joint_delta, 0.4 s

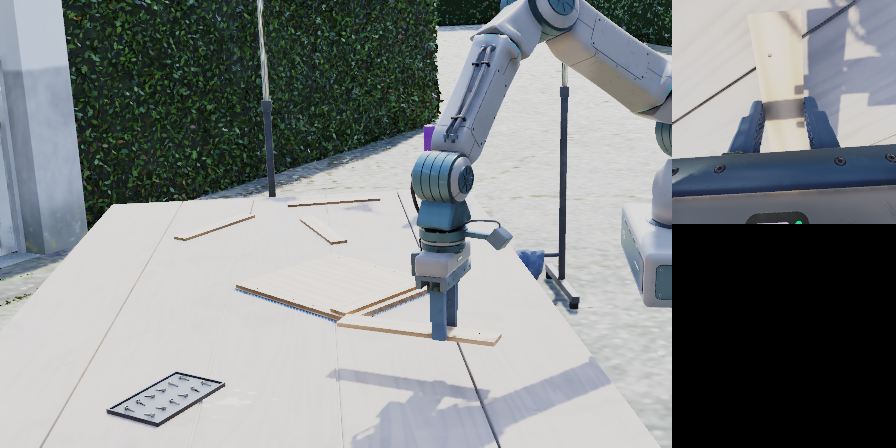R joints -26 50 27 90 -28 46 80, 472 393 74, 0 0 -100, 27 96 0, 37. Torso joints 505. Base. Camera 373 1703 574, 18 -95 -25, -98 -18 -4

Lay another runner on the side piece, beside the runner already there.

R543483469520531483603490
